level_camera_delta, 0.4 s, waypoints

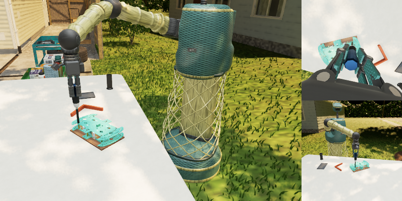R -335 386 971, 0 100 0, -35 0 93, 26. Base. Camera 599, 1 40 92, 100 -3 0

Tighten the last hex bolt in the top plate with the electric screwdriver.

R517499509494500512474 B500500500
